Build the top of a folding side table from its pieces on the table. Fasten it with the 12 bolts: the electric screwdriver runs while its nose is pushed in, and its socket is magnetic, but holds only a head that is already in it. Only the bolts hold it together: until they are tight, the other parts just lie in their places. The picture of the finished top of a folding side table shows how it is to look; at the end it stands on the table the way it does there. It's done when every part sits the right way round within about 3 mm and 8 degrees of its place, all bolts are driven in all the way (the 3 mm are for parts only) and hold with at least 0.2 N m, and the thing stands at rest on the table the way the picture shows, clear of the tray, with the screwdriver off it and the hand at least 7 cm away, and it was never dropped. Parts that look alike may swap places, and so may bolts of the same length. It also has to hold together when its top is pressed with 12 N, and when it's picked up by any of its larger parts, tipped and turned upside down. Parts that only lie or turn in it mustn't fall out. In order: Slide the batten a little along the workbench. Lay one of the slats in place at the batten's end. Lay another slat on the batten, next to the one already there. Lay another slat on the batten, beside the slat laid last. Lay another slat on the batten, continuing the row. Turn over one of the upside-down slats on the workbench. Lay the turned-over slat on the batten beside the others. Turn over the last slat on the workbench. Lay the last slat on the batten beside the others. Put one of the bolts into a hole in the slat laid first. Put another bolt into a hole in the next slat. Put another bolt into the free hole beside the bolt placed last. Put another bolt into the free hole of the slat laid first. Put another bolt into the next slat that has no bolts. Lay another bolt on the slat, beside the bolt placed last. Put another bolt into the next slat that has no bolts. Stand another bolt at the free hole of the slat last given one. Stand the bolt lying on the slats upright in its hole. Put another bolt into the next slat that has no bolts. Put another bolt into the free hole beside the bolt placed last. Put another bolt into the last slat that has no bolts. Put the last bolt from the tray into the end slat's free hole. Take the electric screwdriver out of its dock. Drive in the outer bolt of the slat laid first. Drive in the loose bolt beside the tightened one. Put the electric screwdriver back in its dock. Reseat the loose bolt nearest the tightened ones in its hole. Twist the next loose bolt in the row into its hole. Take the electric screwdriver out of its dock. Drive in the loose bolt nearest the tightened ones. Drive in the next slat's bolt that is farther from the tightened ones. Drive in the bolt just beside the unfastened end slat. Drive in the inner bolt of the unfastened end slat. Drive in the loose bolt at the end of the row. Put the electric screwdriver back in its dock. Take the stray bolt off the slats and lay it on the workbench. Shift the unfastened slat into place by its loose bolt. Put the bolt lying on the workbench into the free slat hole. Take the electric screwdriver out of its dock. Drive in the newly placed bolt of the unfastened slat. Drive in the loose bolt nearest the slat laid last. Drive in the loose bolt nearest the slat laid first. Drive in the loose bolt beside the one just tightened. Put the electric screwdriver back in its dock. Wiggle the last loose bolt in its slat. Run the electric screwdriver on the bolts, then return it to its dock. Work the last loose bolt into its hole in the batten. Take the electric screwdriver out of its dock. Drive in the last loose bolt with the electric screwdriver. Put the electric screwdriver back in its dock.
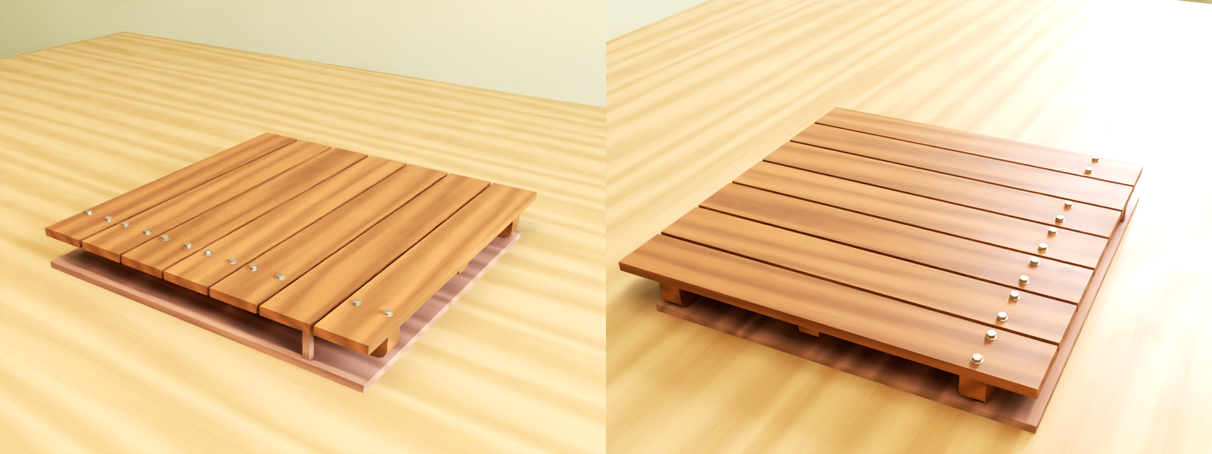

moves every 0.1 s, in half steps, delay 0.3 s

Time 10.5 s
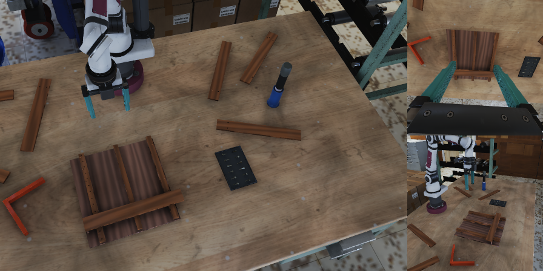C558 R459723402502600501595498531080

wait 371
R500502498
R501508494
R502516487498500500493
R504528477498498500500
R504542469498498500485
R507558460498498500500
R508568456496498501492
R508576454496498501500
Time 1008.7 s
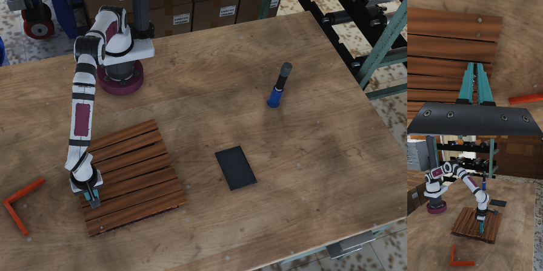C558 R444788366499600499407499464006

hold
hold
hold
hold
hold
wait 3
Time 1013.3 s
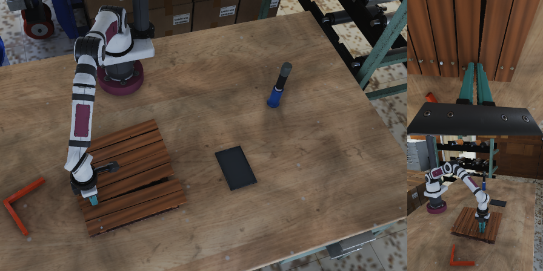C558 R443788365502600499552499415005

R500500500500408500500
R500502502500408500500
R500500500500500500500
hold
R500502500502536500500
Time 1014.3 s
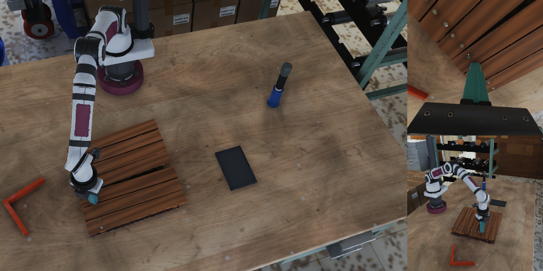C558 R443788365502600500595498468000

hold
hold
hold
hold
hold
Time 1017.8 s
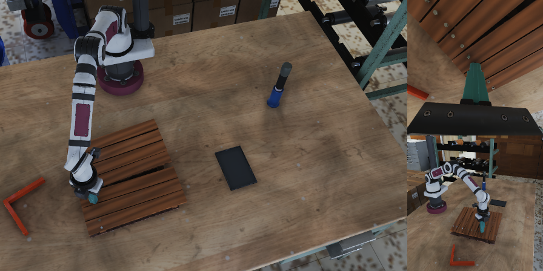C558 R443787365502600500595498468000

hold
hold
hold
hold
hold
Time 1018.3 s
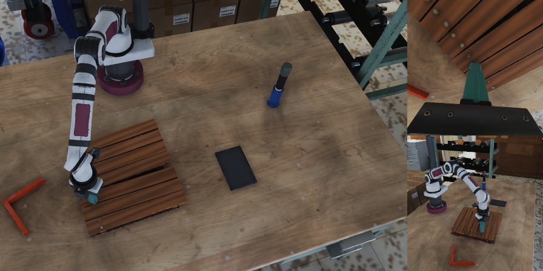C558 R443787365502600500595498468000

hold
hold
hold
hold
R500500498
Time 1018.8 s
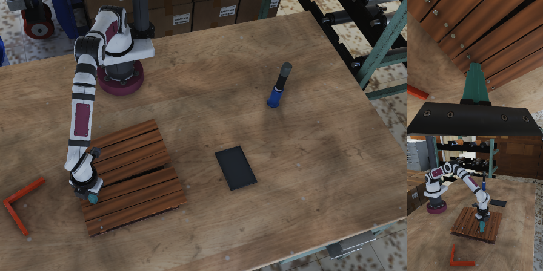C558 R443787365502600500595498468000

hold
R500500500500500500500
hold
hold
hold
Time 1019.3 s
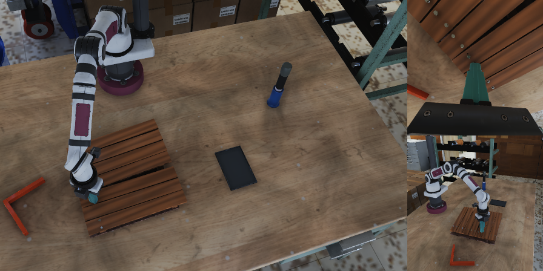C558 R444787365502600501595498468000

hold
hold
hold
hold
hold
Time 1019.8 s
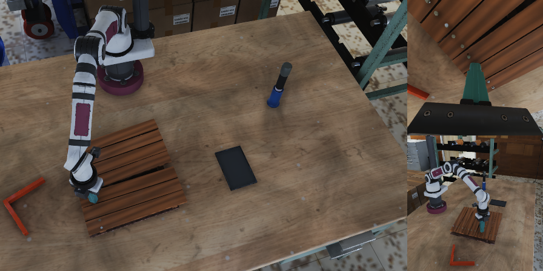C558 R444787365502600501595498468000

hold
hold
hold
hold
hold
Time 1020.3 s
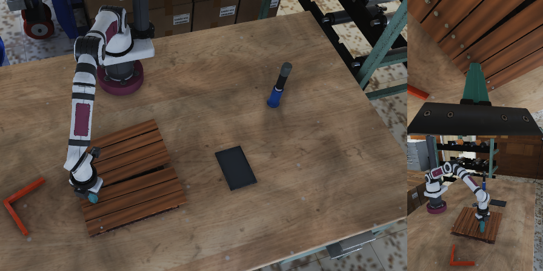C558 R444787365502600501595498468000

hold
hold
hold
hold
hold
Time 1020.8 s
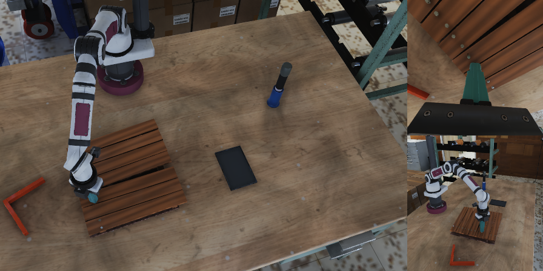C558 R444786365502600501595498468000

hold
hold
hold
hold
hold
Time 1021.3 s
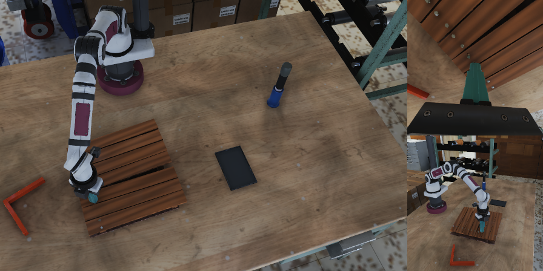C558 R444786365502600501595498468000

R500502500
R500498500
R500490500
R500484500
R500484500500500500520
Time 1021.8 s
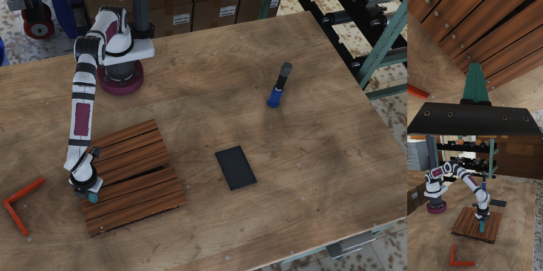C558 R444786365502600501595498468000

R502490498
hold
R500500500
hold
hold
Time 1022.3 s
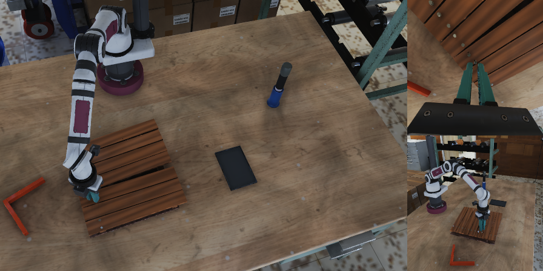C558 R444783365502600501595498468020

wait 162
R500500500500500500496
R500502500
R500504502500500500492
R503508504
R503512506
R501514504498500498500
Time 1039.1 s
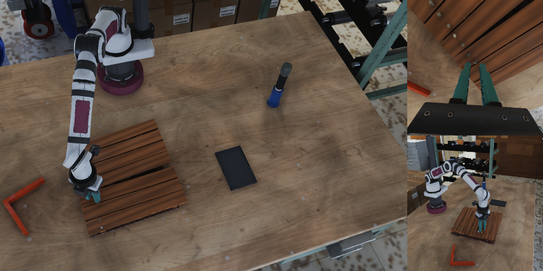C558 R444784365502600501595498468012

R500512502
R500508500500500500500
R500504500
R500502500
hold
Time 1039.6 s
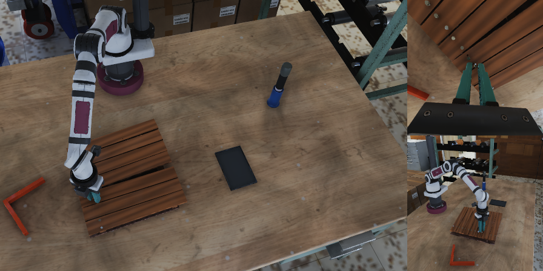C558 R444787366503600500595497468012

R500500500500500500488
R500500500
hold
hold
hold
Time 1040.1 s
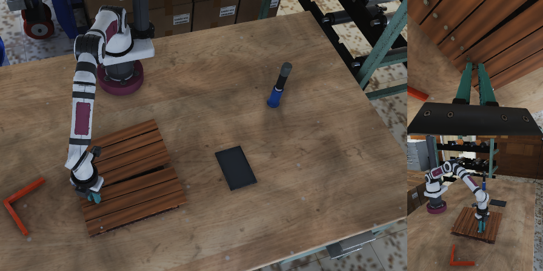C558 R444787366502600500595498468007

hold
hold
hold
hold
hold
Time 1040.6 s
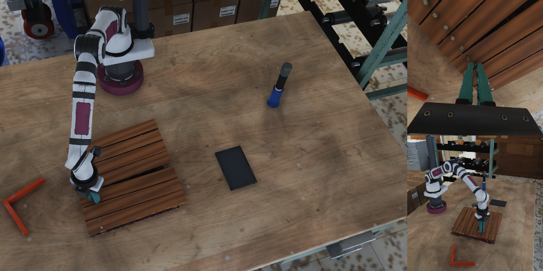C558 R444787366502600500595498468006

hold
hold
hold
hold
hold
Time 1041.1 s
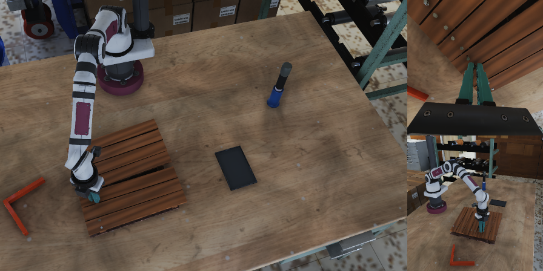C558 R444787366502600500595498468006

R500498500
hold
hold
hold
hold
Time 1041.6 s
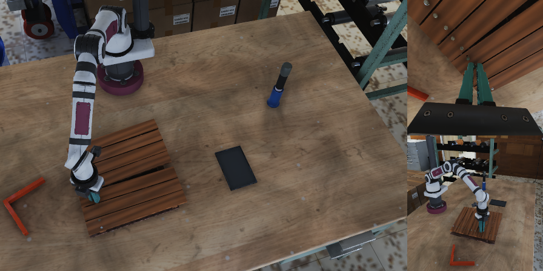C558 R444787366502600500595498468006

hold
hold
hold
hold
R500498500
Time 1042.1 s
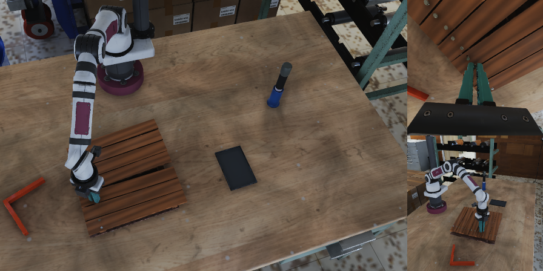C558 R444787366502600500595498468006

R500498500
R500498500
hold
hold
hold
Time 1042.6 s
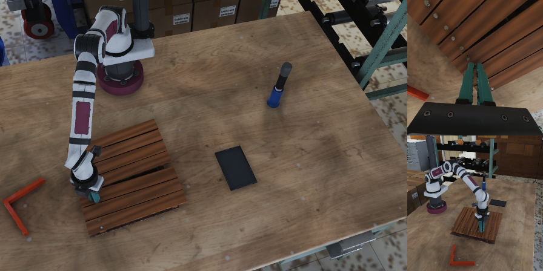C558 R444787366502600500595498468006

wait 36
R500498500
R500496500
R498494500
R494492501
R494494501
hold
hold
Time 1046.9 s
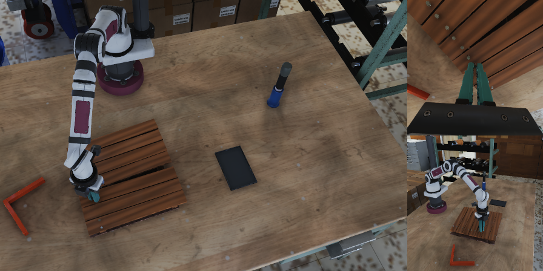C558 R443785366502600500595498468006

R500500500
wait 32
R500502500
R500504502500500498500
R501506504
R500506500498500498500
hold
R500504500
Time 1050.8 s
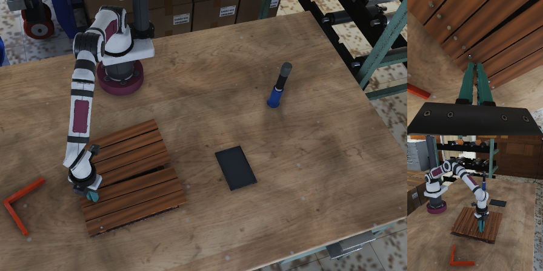C558 R443786366503600500595497468006

hold
R500504500
hold
R500504500
hold
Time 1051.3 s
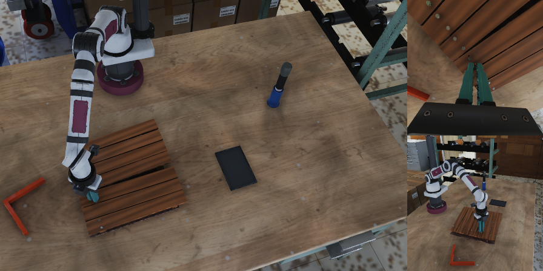C558 R443787366504600499595496468006

hold
R500500500
hold
hold
hold
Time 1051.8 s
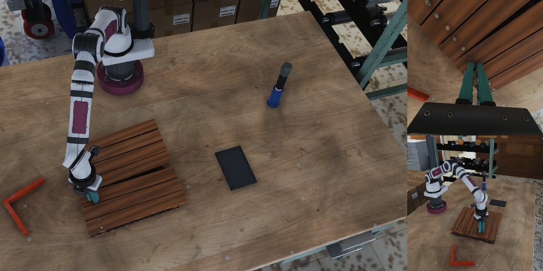C558 R443787366504600499595496468006

hold
hold
R500502500
hold
hold
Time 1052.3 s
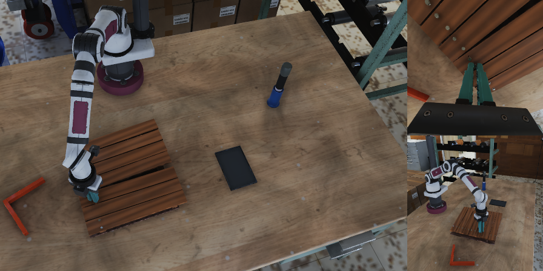C558 R443787366504600499595496468006

hold
hold
hold
hold
hold
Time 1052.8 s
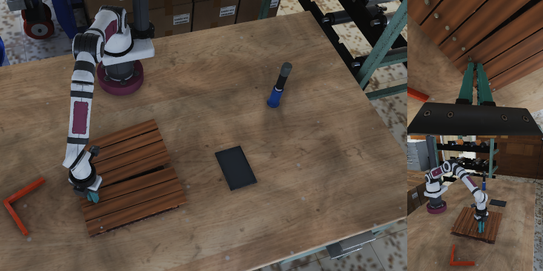C558 R443788366504600499595496468006

R500502500
R500504500500500500515
R500502500500500500506
hold
hold
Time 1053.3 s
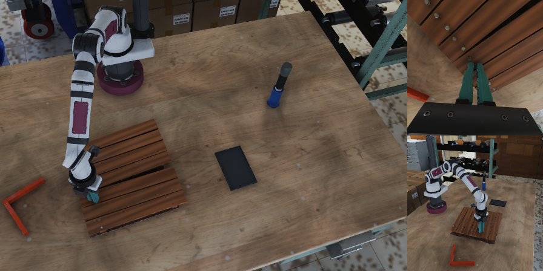C558 R443788366504600499595496468006

hold
hold
hold
hold
hold
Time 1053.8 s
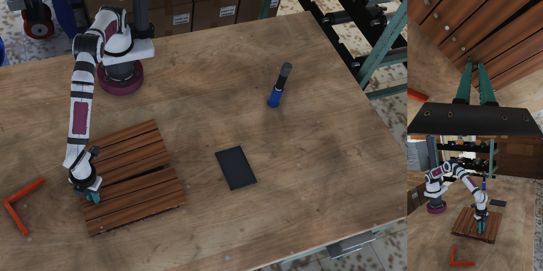C558 R443788366504600499595496468012

hold
hold
hold
hold
hold
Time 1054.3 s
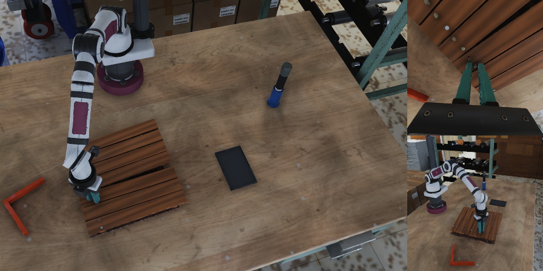C558 R443788366504600499595496468012

hold
hold
hold
hold
hold
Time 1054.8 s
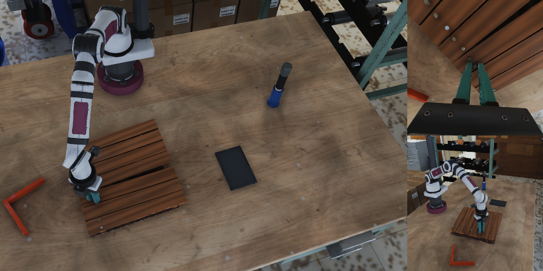C558 R443788366504600499595496468012

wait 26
R500496500
R500492500
R499488504
R497486509500500500505
R494492513
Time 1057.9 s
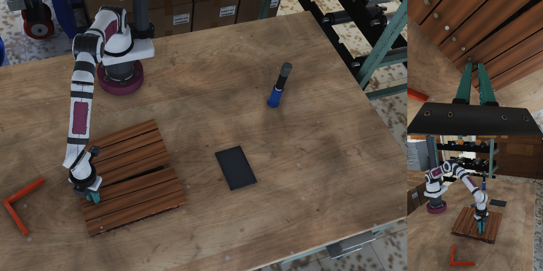C558 R443787366504600499595496468012

R493498518502500502500
R493502516
R496502511502500502497
R497500507
hold
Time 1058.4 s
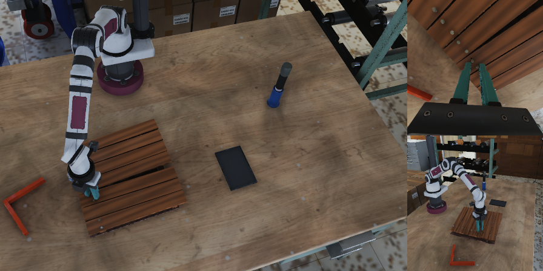C558 R442785369503600499595497468017

hold
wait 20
R500500500500500500503
R500502500
R502506500
R500508502500500500495
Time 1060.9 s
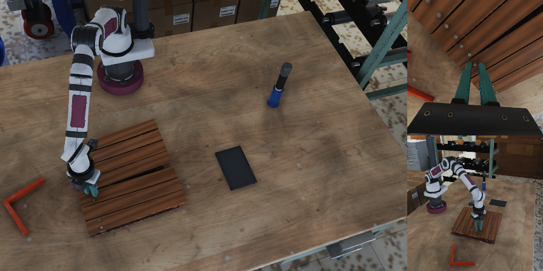C558 R441786370503600500595498468014

R500508502
R500508500
R500508500
R500506500
R500504500
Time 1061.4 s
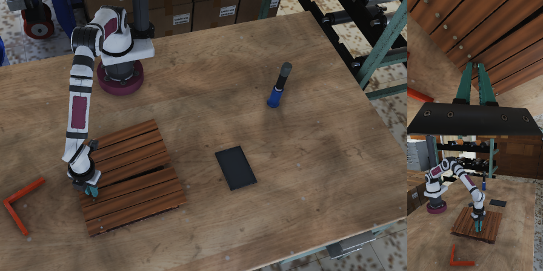C558 R441788371502600500595498468012

hold
R500502500500500500488
hold
hold
hold
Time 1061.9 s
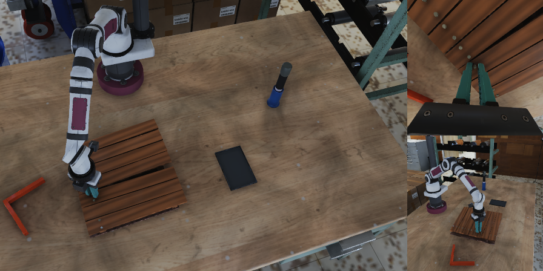C558 R441789371502600500595498468008

hold
hold
hold
hold
hold
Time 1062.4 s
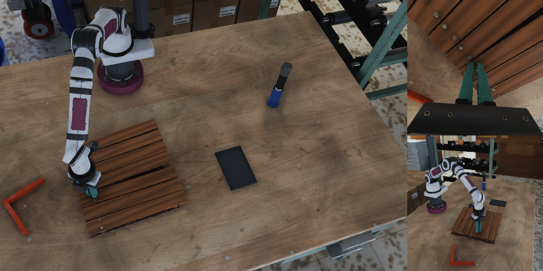C558 R441789371503600500595498468007

hold
hold
hold
hold
hold
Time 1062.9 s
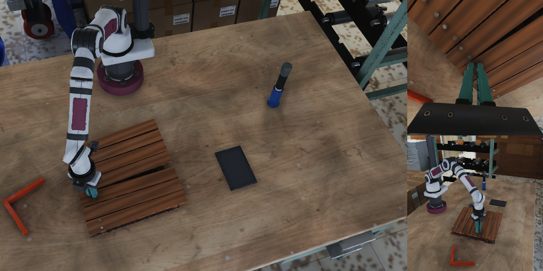C558 R441789371502600500595498468006

hold
hold
hold
hold
R500498500
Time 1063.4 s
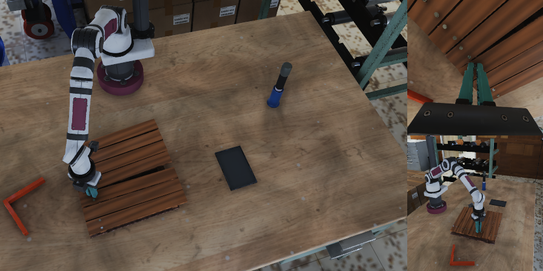C558 R441789371502600500595498468006

hold
R500498500
hold
hold
hold
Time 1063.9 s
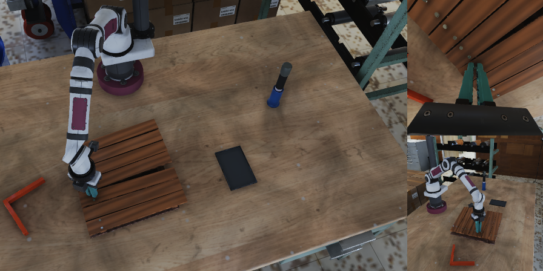C558 R441788371502600500595498468006

hold
hold
hold
hold
hold
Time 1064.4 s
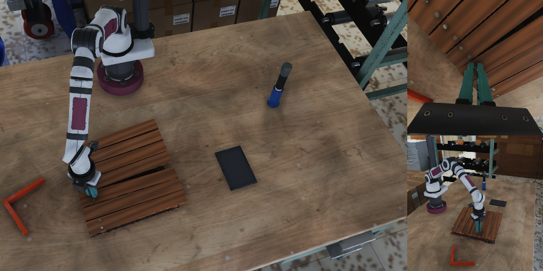C558 R441788371503600500595498468006

hold
hold
hold
hold
hold
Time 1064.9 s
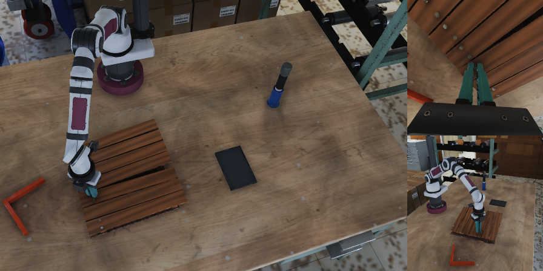C558 R441788371503600500595498468006

hold
hold
hold
hold
hold
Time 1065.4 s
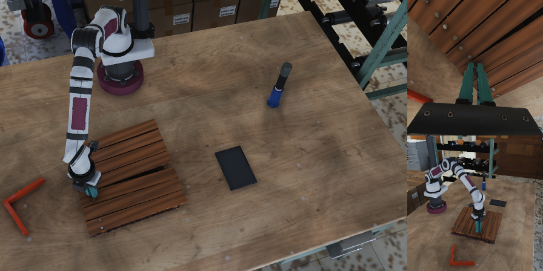C558 R441788371503600500595498468006

hold
hold
hold
hold
hold
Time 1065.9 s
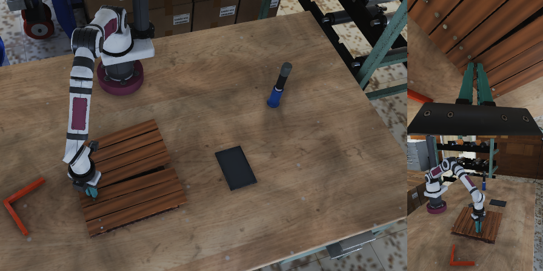C558 R441788371502600500595498468006

hold
hold
hold
hold
hold
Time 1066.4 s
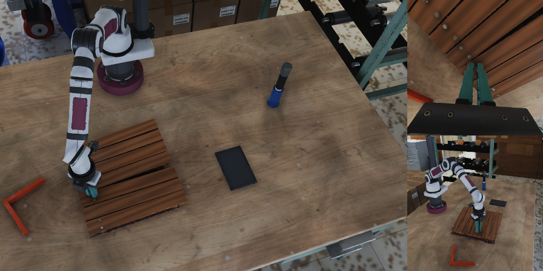C558 R441788371502600500595498468006

hold
hold
hold
hold
hold
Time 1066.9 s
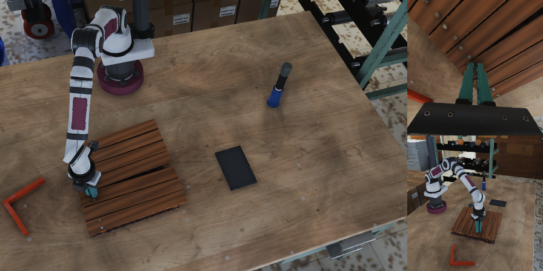C558 R441788371502600500595498468006

hold
hold
hold
hold
R500500500500490500500
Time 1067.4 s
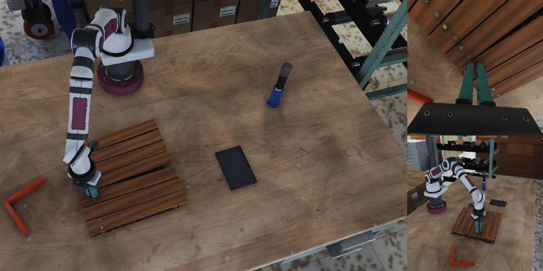C558 R441788371502600500595498468006

R500500500500478500500
R500500500500474500500
R500500500500472500500
R500500500500472500500
R500500500500474500500
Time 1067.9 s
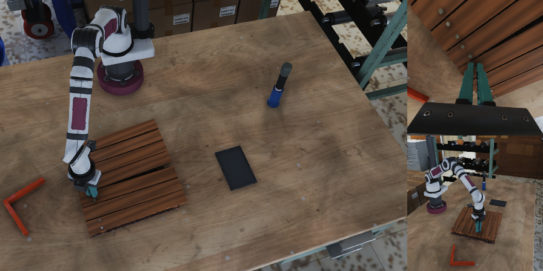C558 R441788371502600500598498480006

R500500500500482500500
hold
hold
hold
hold
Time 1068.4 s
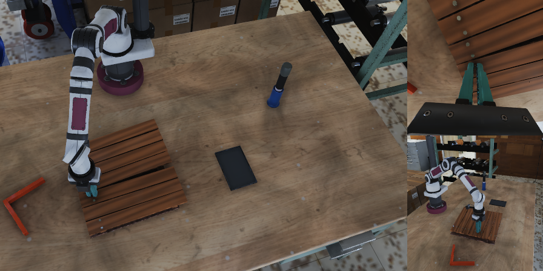C558 R442788371503600501600497499007

hold
hold
hold
hold
hold
